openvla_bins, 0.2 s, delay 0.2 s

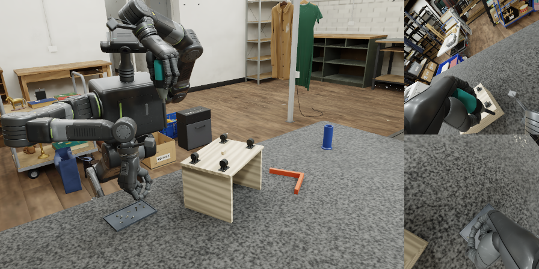R -175 188 1010, 46 61 65, -41 79 -46, 0, tips 18 39 106, 20 52 108, 7 44 66, -10 42 59, -22 41 54. L -116 -149 915, 4 93 36, -80 -19 57, 29, tips 15 -23 124, 23 -67 125, 6 -67 125, -10 -43 56, -22 -42 51. Base. Camera 600, -4 -93 -35

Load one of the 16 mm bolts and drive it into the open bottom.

133 118 126 166 166 128 0 128 128 128 128 128 128 128 128 128 128 128 128 128 128 128 128 136 131 128 128 128 38 129 129 128 128 128 128 128 128 128 128 128 128 128 128 128 128 128 128
